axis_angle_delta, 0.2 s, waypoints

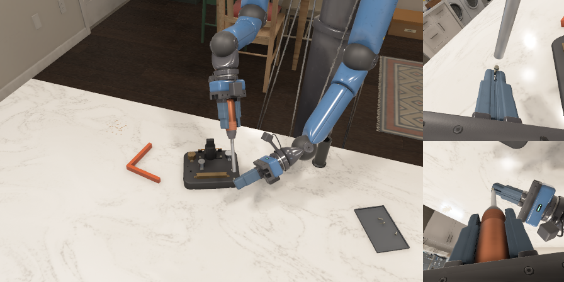R 508 87 1000, 33 50 -80, -94 14 -30, 32. L 556 180 860, 92 -29 -26, -39 -70 -60, 2. Base. Camera 1082 658 1674, -49 -55 -68, -75 66 0

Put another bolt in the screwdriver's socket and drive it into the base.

right position: 0.4 0.3 -0.9; rotation: -1.00 0.02 -0.08 0.3; gripper: 0.0
left position: 0.0 0.0 0.0; rotation: 0.96 0.26 0.05 0.1; gripper: 0.0
base: 0.0 0.0 0.0
